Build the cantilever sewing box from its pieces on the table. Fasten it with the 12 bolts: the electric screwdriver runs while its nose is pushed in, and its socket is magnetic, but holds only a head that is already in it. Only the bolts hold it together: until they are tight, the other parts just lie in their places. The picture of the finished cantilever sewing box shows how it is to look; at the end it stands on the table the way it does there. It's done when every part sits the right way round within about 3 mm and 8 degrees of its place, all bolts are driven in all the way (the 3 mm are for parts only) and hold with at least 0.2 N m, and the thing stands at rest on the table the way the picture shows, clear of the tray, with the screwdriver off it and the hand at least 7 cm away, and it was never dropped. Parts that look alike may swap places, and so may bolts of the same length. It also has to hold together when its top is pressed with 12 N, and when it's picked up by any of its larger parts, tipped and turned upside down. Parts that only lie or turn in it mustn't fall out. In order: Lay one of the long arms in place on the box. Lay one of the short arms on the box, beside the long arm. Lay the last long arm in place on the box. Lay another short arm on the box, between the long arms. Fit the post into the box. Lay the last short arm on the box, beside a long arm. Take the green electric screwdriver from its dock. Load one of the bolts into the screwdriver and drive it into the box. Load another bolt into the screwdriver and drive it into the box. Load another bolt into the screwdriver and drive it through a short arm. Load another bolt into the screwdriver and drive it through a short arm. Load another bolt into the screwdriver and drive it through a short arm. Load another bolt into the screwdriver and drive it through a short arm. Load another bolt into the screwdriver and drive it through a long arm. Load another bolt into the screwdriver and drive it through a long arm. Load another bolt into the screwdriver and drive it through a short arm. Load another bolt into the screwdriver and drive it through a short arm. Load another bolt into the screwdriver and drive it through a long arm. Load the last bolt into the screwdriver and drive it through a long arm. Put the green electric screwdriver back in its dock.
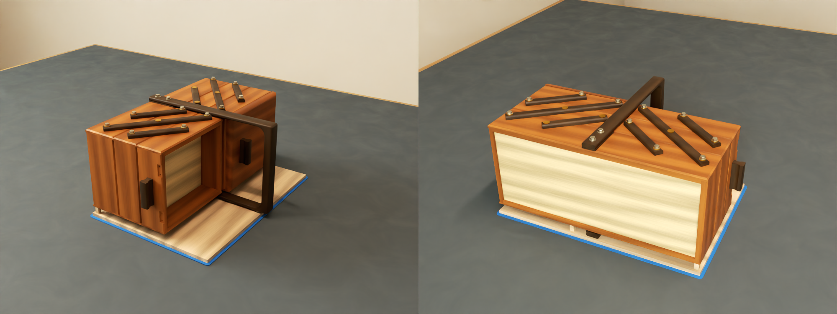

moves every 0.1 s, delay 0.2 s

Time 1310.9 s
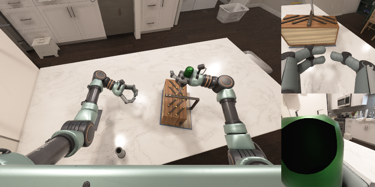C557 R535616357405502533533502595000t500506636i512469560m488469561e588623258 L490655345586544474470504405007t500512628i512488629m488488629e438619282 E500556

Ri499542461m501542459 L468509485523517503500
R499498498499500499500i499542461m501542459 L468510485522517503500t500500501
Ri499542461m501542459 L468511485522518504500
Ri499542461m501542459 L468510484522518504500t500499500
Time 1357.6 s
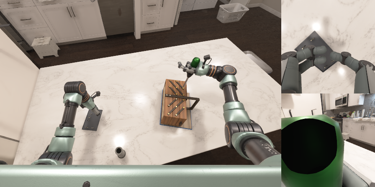C557 R549619378406502533533502594000t500506637i512469560m488469561e587613280 L431676334513599496566488426006t500512629i512489631m488489631e421629256 E500556

Ri498542461m502542459 L470519487502500517500
Ri498542461m502542459 L481523491501500512500
Ri498542461m502542459 L490524494501500507500
Ri498542461m502542459 L497522497
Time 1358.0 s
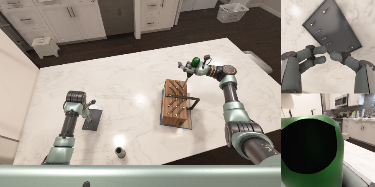C557 R549619378406502533533502594000t500507636i512469560m488469561e587613280 L412686328481598500567513427006t500512629i512489631m488489631e421630247 E500556

Rt500509496i498542461m502542459 L500514499
Ri498542461m502542459 L500506499
Ri498542461m502542459
Ri498542461m502542459
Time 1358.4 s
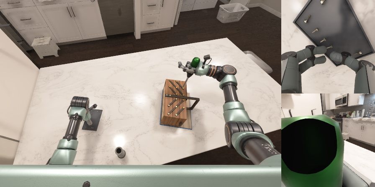C557 R549619378406502533533502594000t500507636i512469560m488469561e587613280 L411695327477597500567516427006t500512629i512489631m488489631e423631246 E500556

Ri498542461m502542459
Ri498542461m502542459
Ri498542461m502542459
Ri498542461m502542459
Ri498542461m502542459
Ri498542461m502542459
Ri498542461m502542459
Ri498542461m502542459
Ri498542461m502542459
Ri498542461m502542459
Ri498542461m502542459
Ri498542461m502542459
Ri498542461m502542459
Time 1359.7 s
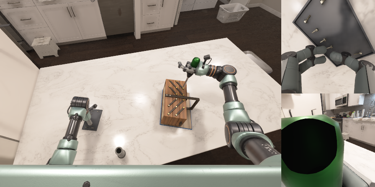C557 R549619378406502533533502594000t500506636i512469560m488469561e587613280 L411695327477597500567516427006t500512629i512489631m488489631e423631246 E500556

Ri498542461m502542459
Ri498542461m502542459
Rt500509496i498542461m502542459
Ri498542461m502542459
Ri498542461m502542459
Ri498542461m502542459
R500500498i498542461m502542459
R500501498i498542461m502542459
R500501497i498542461m502542459
Rt500510495i498542461m502542459
R500500498i498542461m502542459
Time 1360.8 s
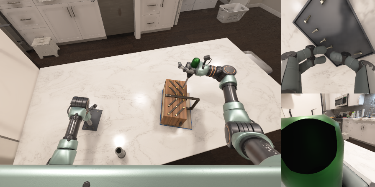C557 R549620378406502533533502594000t500506637i512469560m488469561e587613280 L411695327477597500567516427006t500512629i512489631m488489631e423631246 E500556

Ri498542461m502542459
R499500499i498542461m502542459
Ri498542461m502542459
R499500499i498542461m502542459
R499500499i498542461m502542459
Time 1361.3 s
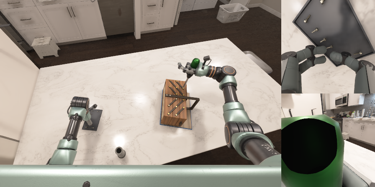C556 R549620378406503533533502594000t500506637i512469560m488469561e587613280 L411695327477597500567516427006t500512629i512489631m488489631e424631246 E500556

R499499498i498542461m502542459
Ri498542461m502542459
R501498498i498542461m502542459
Ri498542461m502542459
R501498500t500510494i498542461m502542459
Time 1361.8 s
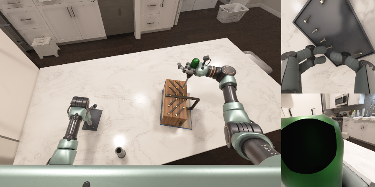C556 R549621378406503533533502594000t500506637i512469560m488469561e587614280 L411695327477597500567516427006t500512629i512489631m488489631e424631246 E500556

Ri498542461m502542459
R499498500i498542461m502542459
R498499499i498542461m502542459
Ri498542461m502542459
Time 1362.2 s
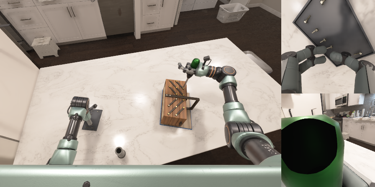C557 R549621378406503533533502594000t500507636i512469560m488469561e587613280 L411695327477597500567516427006t500512629i512489631m488489631e423631246 E500556

R499499498t500509496i498542461m502542459
R499499498500500499500i498542461m502542459
R499500498i498542461m502542459
Ri498542461m502542459
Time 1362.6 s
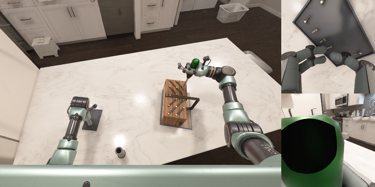C557 R549621378406503533533502594000t500507636i512469560m488469561e587613280 L411695327477597500567516427006t500512629i512489631m488489631e423631246 E500556

R500500499i498542461m502542459
R500499499i498542461m502542459
Ri498542461m502542459
Ri498542461m502542459
